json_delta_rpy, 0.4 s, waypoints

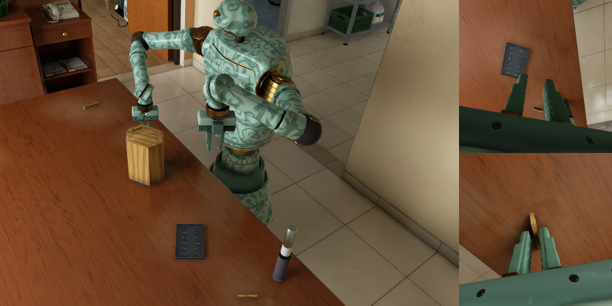R 378 -241 24, 0 0 -100, 91 -41 0, 14. L 429 332 342, 0 0 -100, -87 49 0, 24. Base. Camera 1064 1143 1133, -51 -59 -62, -80 60 9

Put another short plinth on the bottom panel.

{"right": {"position": {"x": -6.0, "y": 3.0, "z": -0.2}, "rotation": {"roll": 0.1, "pitch": 0.0, "yaw": 0.0}}, "left": {"position": {"x": 0.1, "y": 0.3, "z": -0.2}}, "base": {"forward": 0.0, "left": 0.2, "turn_left": 0.0}}
